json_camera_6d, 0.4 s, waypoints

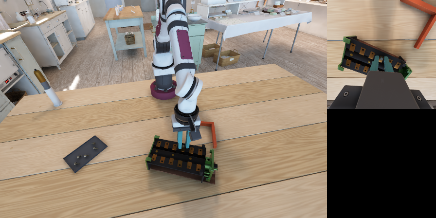R 72 128 531, 4 75 66, 100 -8 3, 15. Camera 539, -4 -75 -66
{"arm": {"position": [0.072, 0.128, 0.531], "rotation": [-0.073, -0.659, 0.748, 0.997, -0.079, 0.028], "gripper": 0.015}}

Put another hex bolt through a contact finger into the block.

{"arm": {"position": [0.063, 0.115, 0.517], "rotation": [-0.150, -0.651, 0.744, 0.988, -0.129, 0.086], "gripper": 0.022}}
